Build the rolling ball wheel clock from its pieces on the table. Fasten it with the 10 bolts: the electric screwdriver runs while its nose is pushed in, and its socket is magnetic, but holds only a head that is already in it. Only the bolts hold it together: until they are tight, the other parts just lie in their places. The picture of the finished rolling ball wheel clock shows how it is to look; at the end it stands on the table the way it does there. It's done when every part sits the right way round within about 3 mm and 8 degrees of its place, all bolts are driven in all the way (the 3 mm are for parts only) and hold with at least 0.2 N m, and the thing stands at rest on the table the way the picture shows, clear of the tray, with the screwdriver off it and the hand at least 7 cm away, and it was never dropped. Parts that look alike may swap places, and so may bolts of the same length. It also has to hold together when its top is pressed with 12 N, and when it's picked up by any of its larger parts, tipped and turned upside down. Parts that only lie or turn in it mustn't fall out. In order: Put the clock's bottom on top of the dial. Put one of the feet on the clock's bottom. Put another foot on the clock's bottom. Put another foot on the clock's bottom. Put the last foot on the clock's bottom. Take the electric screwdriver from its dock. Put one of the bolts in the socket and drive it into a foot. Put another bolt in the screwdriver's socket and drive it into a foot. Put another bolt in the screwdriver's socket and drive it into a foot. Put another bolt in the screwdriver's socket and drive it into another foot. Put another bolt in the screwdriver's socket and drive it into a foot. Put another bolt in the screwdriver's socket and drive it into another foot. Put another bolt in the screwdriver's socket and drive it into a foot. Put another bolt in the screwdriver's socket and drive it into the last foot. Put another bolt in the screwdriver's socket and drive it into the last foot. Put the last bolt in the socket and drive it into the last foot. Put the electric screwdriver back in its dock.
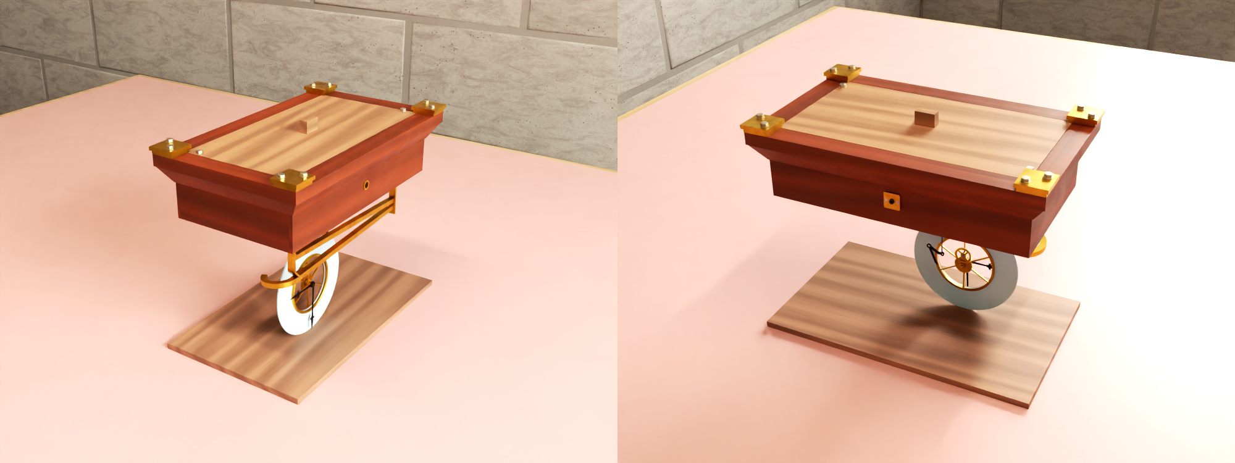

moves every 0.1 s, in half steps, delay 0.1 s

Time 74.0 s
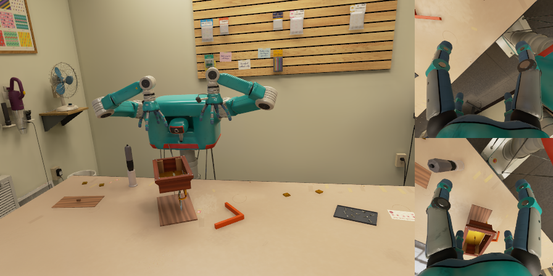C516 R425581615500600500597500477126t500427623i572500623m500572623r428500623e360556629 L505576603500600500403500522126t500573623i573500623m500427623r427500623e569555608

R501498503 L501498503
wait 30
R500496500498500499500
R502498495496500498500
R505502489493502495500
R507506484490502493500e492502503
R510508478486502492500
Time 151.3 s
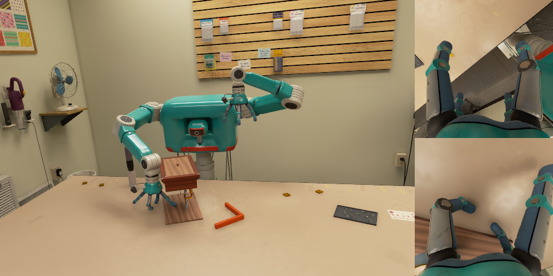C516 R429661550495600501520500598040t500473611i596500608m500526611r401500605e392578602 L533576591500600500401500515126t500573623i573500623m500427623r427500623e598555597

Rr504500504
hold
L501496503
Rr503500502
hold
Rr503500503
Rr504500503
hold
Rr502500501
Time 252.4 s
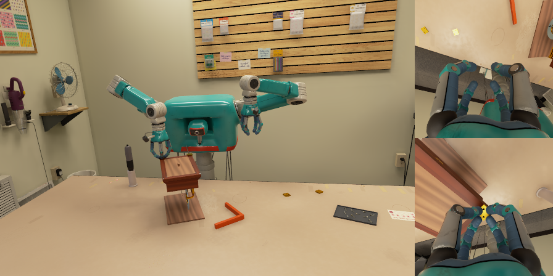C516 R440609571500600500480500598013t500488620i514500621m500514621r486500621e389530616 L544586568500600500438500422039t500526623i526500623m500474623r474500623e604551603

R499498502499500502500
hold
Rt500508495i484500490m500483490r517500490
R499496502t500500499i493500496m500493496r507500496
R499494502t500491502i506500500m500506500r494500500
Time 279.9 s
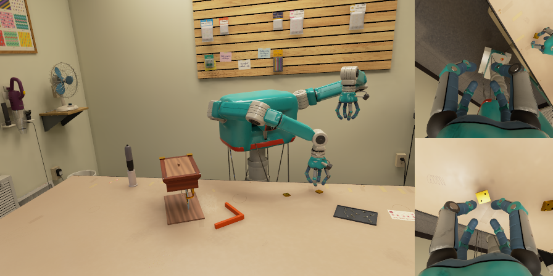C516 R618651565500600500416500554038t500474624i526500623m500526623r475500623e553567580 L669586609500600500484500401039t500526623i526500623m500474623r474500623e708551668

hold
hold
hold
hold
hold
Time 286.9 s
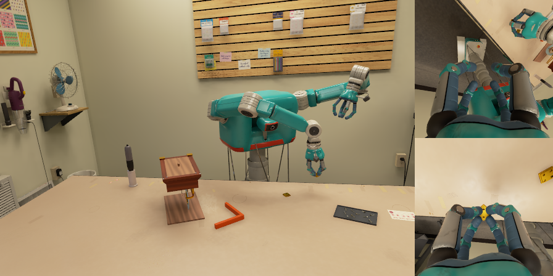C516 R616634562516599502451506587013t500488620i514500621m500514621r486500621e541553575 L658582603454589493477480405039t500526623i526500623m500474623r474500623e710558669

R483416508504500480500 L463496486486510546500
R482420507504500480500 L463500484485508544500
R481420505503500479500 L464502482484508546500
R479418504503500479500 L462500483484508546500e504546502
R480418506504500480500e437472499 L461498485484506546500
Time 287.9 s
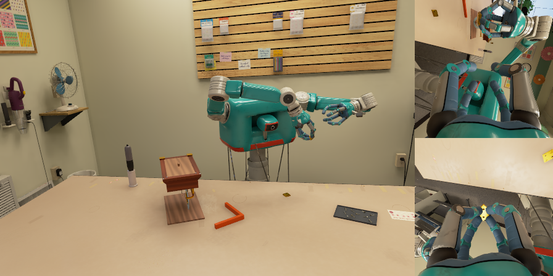C516 R607590565553584508456519588013t500488620i514500621m500514621r486500621e508535574 L636581592403517484502438421039t500526623i526500623m500474623r474500623e710589667

R480426506503498479500 L460498482483502543500
R481426509503498479500 L459498480483500543500
R491438511504500480500 L454496484484498537500
R502452510503500479500 L452492490487498529500
R514472508502500481500 L449488491492500518500
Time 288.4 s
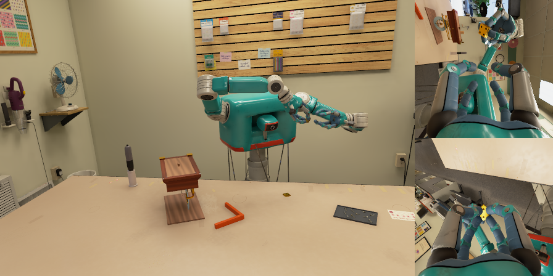C516 R604572567569572510460525588013t500488620i514500621m500514621r486500621e496535575 L624580587403479485526431432039t500526623i526500623m500474623r474500623e699611661

R521494507503500484500 L447484492496500509500
R521504507503500488500 L447482492
R517508505501500492500 L452484494499500502500
R509506504 L464484497
R504500502501500498500 L474488499
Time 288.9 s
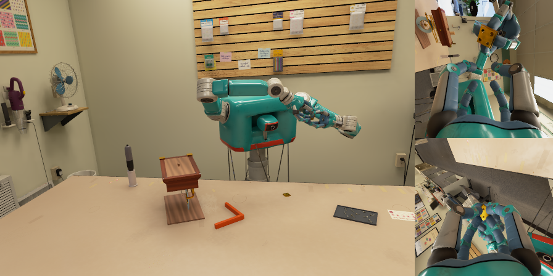C516 R609573568575565512463527589013t500488620i514500621m500514621r486500621e497537574 L611576585404474486529431433039t500526623i526500623m500474623r474500623e694613653

L487492501
R499496502
L499496502
hold
hold
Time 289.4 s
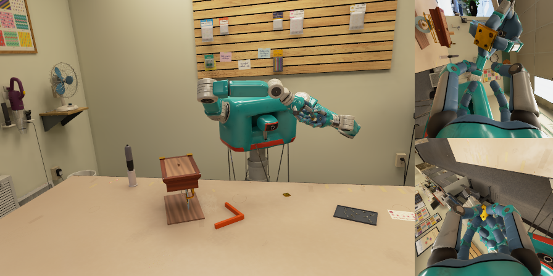C516 R609573568576564512463527589013t500488620i514500621m500514621r486500621e497538574 L609575584404474485529431433039t500526623i526500623m500474623r474500623e693613652

hold
hold
hold
hold
hold
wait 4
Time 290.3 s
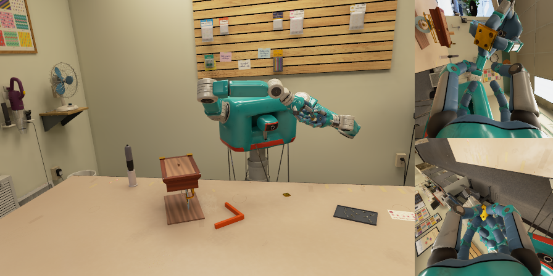C516 R609573568576564512463527589013t500488620i514500621m500514621r486500621e497538574 L609575584404474485529431433039t500526623i526500623m500474623r474500623e693613652

hold
hold
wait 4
R493496501500502500500 L503498503
R482498496503504503500 L509502504
R466500492506506507500 L524504506
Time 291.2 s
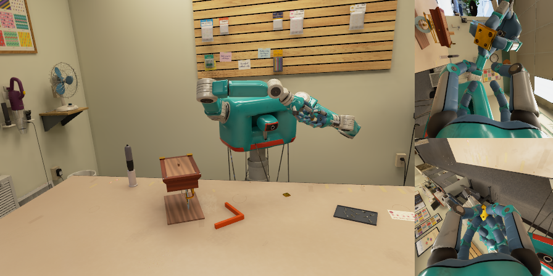C516 R608573568575565511464526590013t500488620i514500621m500514621r486500621e496537574 L610576585404474486529431433039t500526623i526500623m500474623r474500623e694613653

R451500487509510509500 L540504509501500498500
R436500481515516511500 L553508514504500491500
R424502473516518514500 L560510518508500482500
R420504473517520516500e452492520 L565510522514500469500
R419506475519520517500 L567508525518500455500
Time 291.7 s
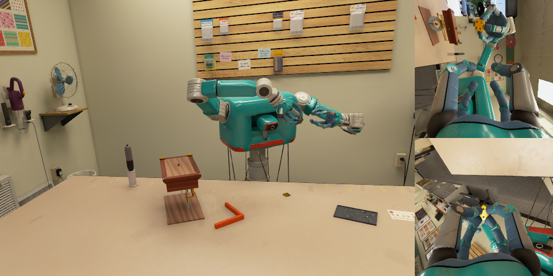C516 R590575561569572510476510597013t500488620i514500621m500514621r486500621e484537578 L625580588402489484519433429039t500526623i526500623m500474623r474500623e703605662

R418504477517520516500 L565504531522500446500
R416506472517522516500 L563500530524500441500
R416504472515522515500 L561498529525496439500
R419506475515522515500 L560498528523494438500
R420506478515522515500 L557500530523492438500
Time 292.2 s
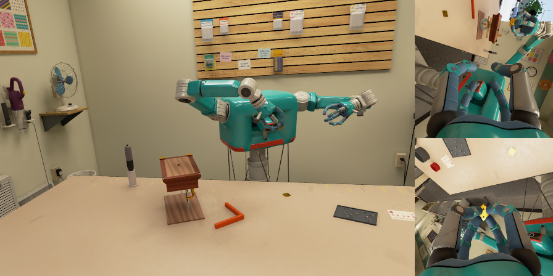C516 R567578553559580508496492600013t500488620i514500621m500514621r486500621e471537583 L643582597412545485488449415039t500526623i526500623m500474623r474500623e712576671

R418506473515524515500 L557500530523490438500
R417506470513524515500e471498522 L557500530521490437500
R417506474512524516500 L555500529519488436500
R418506477512524516500 L555498529519486438500
R417506474511524516500 L555498529517486437500
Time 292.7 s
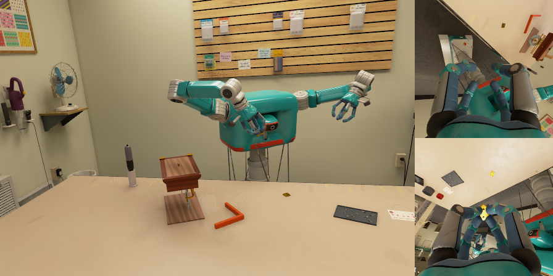C516 R544581545549587507521481596013t500488620i514500621m500514621r486500621e463538589 L660584605455589492478480405039t500526623i526500623m500474623r474500623e711559673

R417506474511524516500 L551500529513486440500
R417508474511526516500 L545500526511488446500
R417508474511526516500 L535500520510490458500
R417506474509526515500 L522500514506494472500e495482496
R415504474509526515500 L514500508503496484500
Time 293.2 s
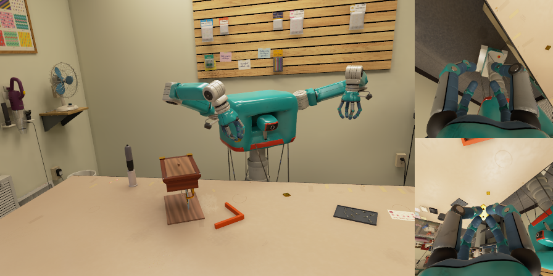C516 R521584537537593505547476585013t500488620i514500621m500514621r486500621e457540592 L672586611498600499483499401039t500526623i526500623m500474623r474500623e709552671

R417502474507526514500
R422504474507526514500
R422504474507526514500 L499496502
R422508474506528516500
R424510475504528515500
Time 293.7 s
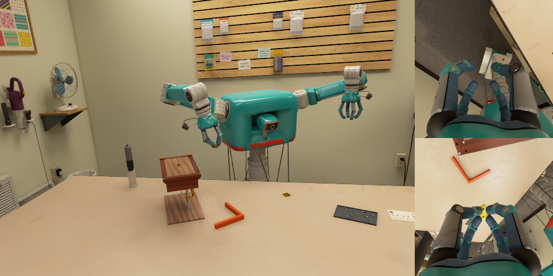C516 R498586529525597504570479568013t500488620i514500621m500514621r486500621e455541594 L673586611500600499484500401039t500526623i526500623m500474623r474500623e709551672

R424512473505526513500
R420512473505528513500
R419512475502528514500e506500496
R420512478502528514500
R420514478501528513500
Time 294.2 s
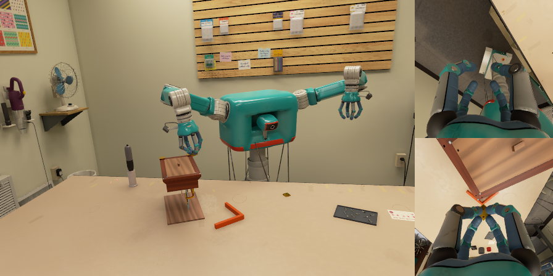C516 R476591522513599502588487546013t500488620i514500621m500514621r486500621e456542592 L673586611500600499484499401039t500526623i526500623m500474623r474500623e709552671

R415520474500528515500
R417520474500526515500
R430520480499524513500
R446520485498520510500
R460520487499514506500
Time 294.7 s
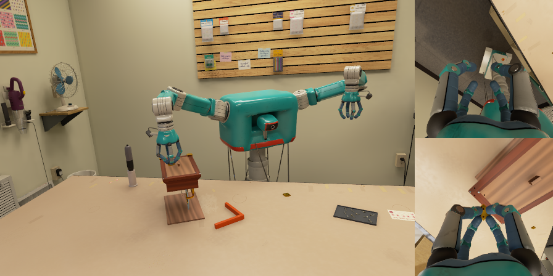C516 R455597515502600500597498524013t500488620i514500621m500514621r486500621e459546588 L673586611500600499484499401039t500526623i526500623m500474623r474500623e709551671

R475518491500510504500
R490514498
R497508501
hold
hold
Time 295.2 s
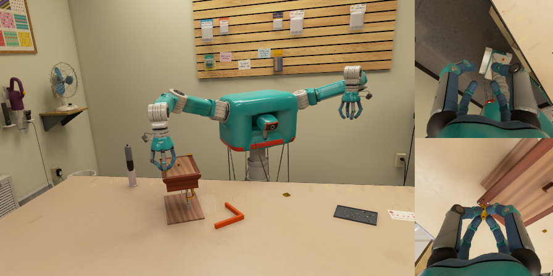C516 R452601514500600500598500519013t500488620i514500621m500514621r486500621e460548586 L673586611500600499484499401039t500526623i526500623m500474623r474500623e709551671

hold
R499496502
hold
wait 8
R499500502
R499506502
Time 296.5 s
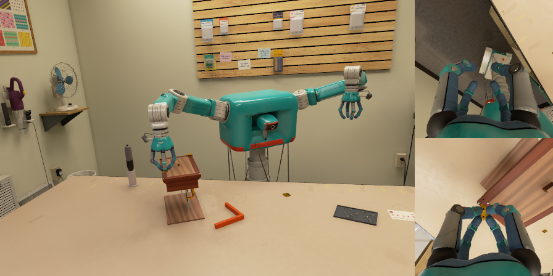C516 R452602514500600500598500519013t500488620i514500621m500514621r486500621e459548586 L673586611500600499484499401039t500526623i526500623m500474623r474500623e709551671

R497516503
R497524503500498500500
R497522503
R497514501
R499506502
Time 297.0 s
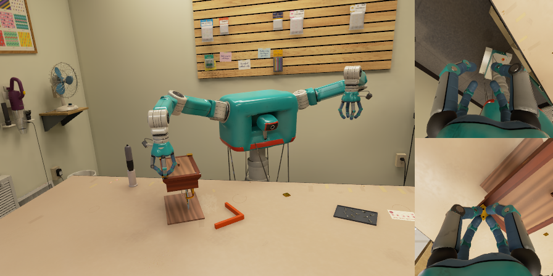C516 R451608514500600501598500520013t500488620i514500621m500514621r486500621e458550586 L673586611500600499484499401039t500526623i526500623m500474623r474500623e709551671

R499502502
R499500502
R499502502
hold
hold
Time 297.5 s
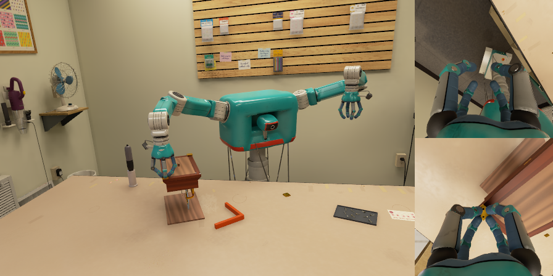C516 R451609514500600500598500520000t500493617i507500618m500507618r494500617e458551586 L673586611500600499484499401039t500526623i526500623m500474623r474500623e709551671

Rt500506497i488500493m500488493r512500493
Rt500506498
hold
Rt500506497i487500492m500487492r513500493 L499498502
R499498502t500507496r513500492
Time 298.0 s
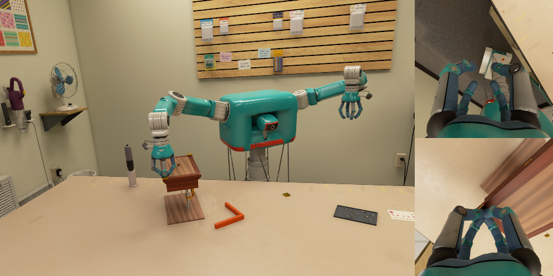C516 R451609514500600500598500520000t500493618i506500618m500507618r494500618e458551586 L673586611500600499484499401039t500526623i526500623m500474623r474500623e709552671

Rm500486492
Rr514500491
Ri486500491
Rm500486491
hold
Rt500508496
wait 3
Rm500485491
hold
hold
Ri485500491r515500491
hold
Rt500508495m500485490
Ri485500490r515500490
R499498502t500506496i489500492m500489492r511500492
R499494502t500495501i501500499m500501499r499500499
R501492503t500484504i515500503m500515503r485500503
R502492501t500482504i519500504m500519504r481500504
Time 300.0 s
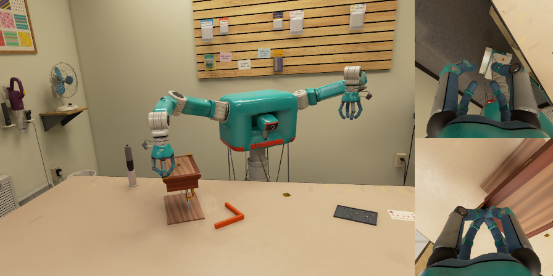C516 R451609514500600501598500520003t500491619i507500619m500508619r493500619e458551586 L673586611500600499484499401039t500526623i526500623m500474623r474500623e709552671

R500490500
R499486502t500493501
R501478503
R499470502
R500470500
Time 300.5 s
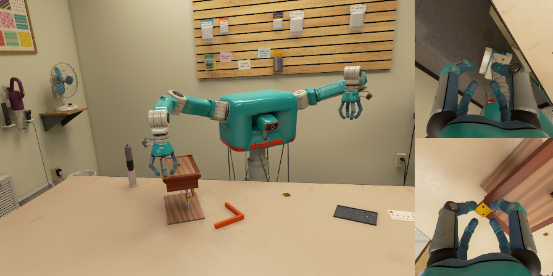C516 R452605514500600500598500520037t500475623i525500623m500525623r475500623e459549586 L673586611500600499484499401039t500526623i526500623m500474623r474500623e709552671

R502474501
R499480502
hold
hold
hold
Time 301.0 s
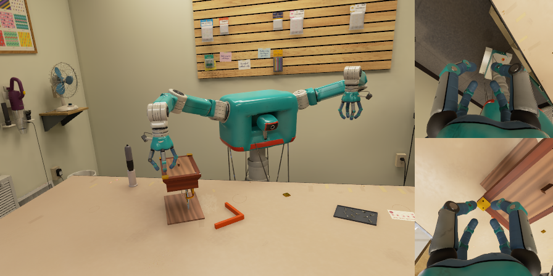C516 R452601514500600500598500520038t500474623i525500623m500526623r475500623e459548586 L673586611500600499484499401039t500526623i526500623m500474623r474500623e709552671

hold
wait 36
R499494502
R502488501
R507482503500494500500
R517476510500484500500
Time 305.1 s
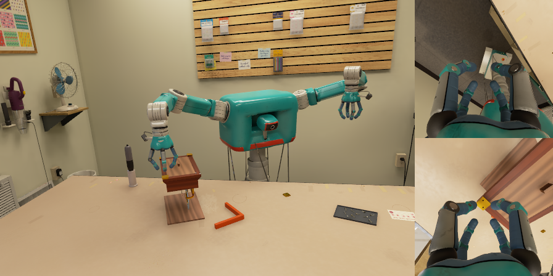C516 R452599514500600501598500522038t500474623i525500623m500526623r475500623e459548586 L673586611500600499484499401039t500526623i526500623m500474623r474500623e709552671

R532472521500474500500
R550474531500460500500
R563478536500448500500
R572482540500442500500
R577484543501438498500
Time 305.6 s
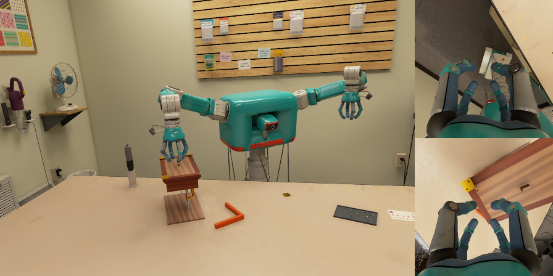C516 R467594523499600500581500559038t500474623i525500623m500526623r475500623e454544594 L673586611500600499484499401039t500526623i526500623m500474623r474500623e709552671

R581484544501438498500
R581484544501438498500
R584486543500438500500e501486507
R581486544500438500500
R581486544501438498500
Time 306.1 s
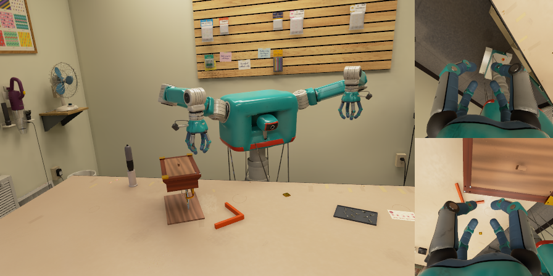C516 R490591535499600500532501595038t500474623i525500623m500526623r475500623e452541597 L673586611500600499484499401039t500526623i526500623m500474623r474500623e709552671

R579486544501438498500
R578484541501438498500
R581484540500436500500
R581484540500438500500
R578486541500438500500e530480482
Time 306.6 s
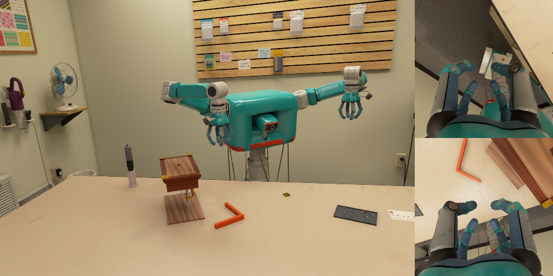C516 R512588546499600500473500596038t500474623i525500623m500526623r475500623e457539593 L673586611500600499484499401039t500526623i526500623m500474623r474500623e709552671

R575486542501438498500
R572488540501440498500
R562490532500448500500
R551492527500458500500
R537494521500470500500
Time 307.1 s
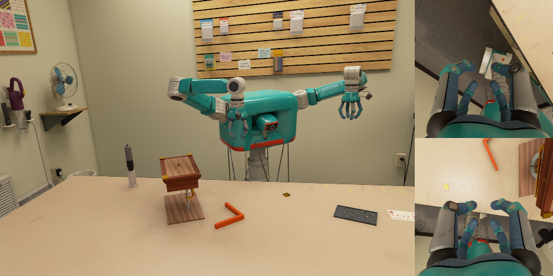C516 R530585556500600500428500570038t500474623i525500623m500526623r475500623e465534589 L673586611500600499484499401039t500526623i526500623m500474623r474500623e709551671

R522496514500482500500
hold
R501496503
R499496502501500498500
hold
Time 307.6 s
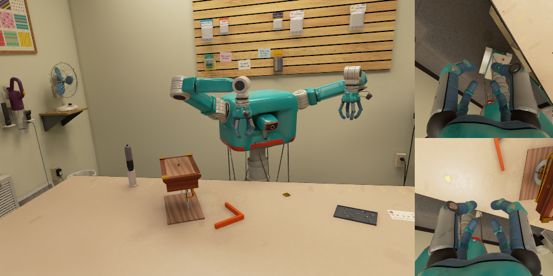C516 R533585558500600500423500563038t500474623i525500623m500526623r475500623e467534588 L673586611500600499484499401039t500526623i526500623m500474623r474500623e709551671

hold
hold
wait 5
B500500499
R495496502 L496496498 B502500493
R484496506500504500500 L490496487500504500500 B506500480
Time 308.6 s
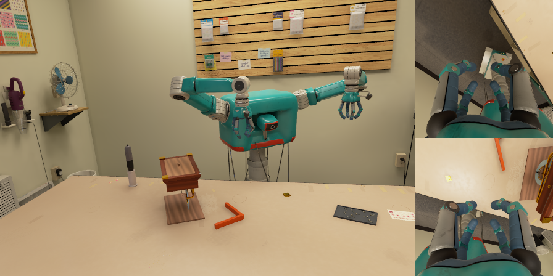C516 R532585558500600500423500564038t500474623i525500623m500526623r475500623e466534588 L673586610500600499484499401039t500526623i526500623m500474623r474500623e709551670

R469498510500508500500 L482496472500508500500 B509499465
R454498515500510500500 L470496463500510500500 B512498453
R453498518500512500500 L466498463500510500500 B516497445
R460496517500510500500 L469498471500510500500 B519495439
R470496513500506500500 L474498480500508500500 B520493437
